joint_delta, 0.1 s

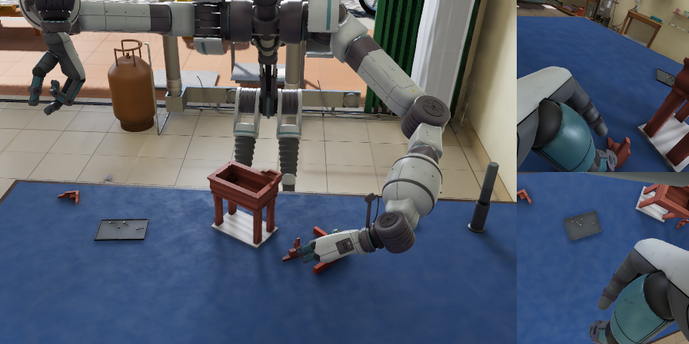R joints 135 59 -83 86 91 -100 -107, 782 -479 1252, 60 -43 -67, -40 57 -72, 7, tips 22 38 153, 23 78 155, 9 55 93. L joints 88 41 -72 65 134 -69 -28, 755 158 826, -59 -51 -63, -66 76 -1, 10, tips 21 -37 153, 23 -80 155, 9 -54 92. Torso joints 432. Base. Camera 1868 103 1803, -83 -6 -55, -7 100 0

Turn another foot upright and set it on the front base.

R500500500499500500500501t500500500i500500500m500500500 L505562494642407634505501t500500500i499500500m500500500 B500500500
